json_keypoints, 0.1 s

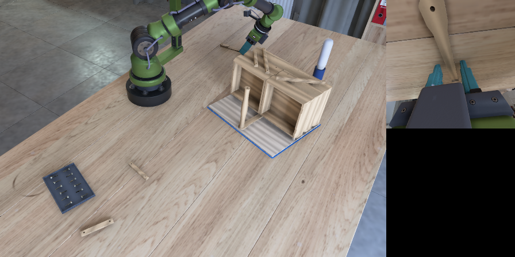R 154 475 779, -45 -4 -89, 9 -100 0, 39. Camera 708 -728 1533, -41 59 -69, 82 57 1
{"arm": {"points": [208.0, 479.5, 885.4, 151.1, 504.6, 778.7, 156.1, 445.9, 778.5]}}

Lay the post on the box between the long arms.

{"arm": {"points": [208.1, 479.7, 884.5, 151.1, 502.6, 777.8, 155.8, 447.8, 777.7]}}
